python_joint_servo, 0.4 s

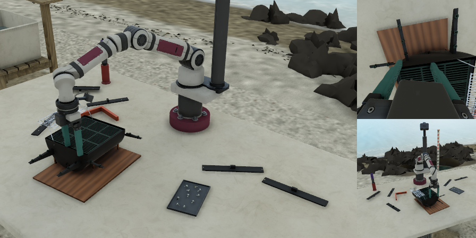R joints 7 58 52 -23 83 -25, 539 -62 113, 0 1 -100, -10 -99 -1, 66. Camera 1177 902 839, -68 -55 -49, -64 77 1
arm.servo_j([0.119, 1.008, 0.915, -0.407, 1.444, -0.431])
arm.gripper.move(0.066)

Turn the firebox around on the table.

arm.servo_j([0.089, 0.946, 1.042, -0.381, 1.359, -0.755])
arm.gripper.move(0.064)
